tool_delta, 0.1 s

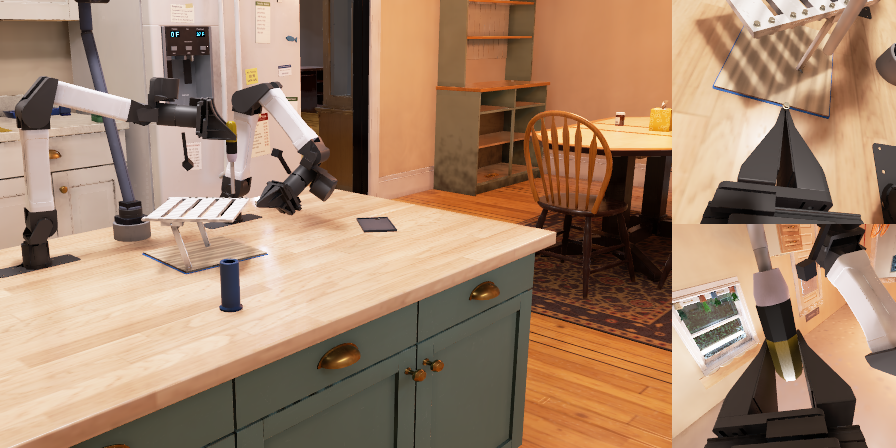R -271 261 1912, 99 9 6, -6 0 100, 27. L -208 444 1937, -59 53 -61, -73 -1 69, 1. Camera 548, 0 25 97, 100 0 0

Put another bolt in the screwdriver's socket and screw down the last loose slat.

R500500500500500500490 L521517523498515501499
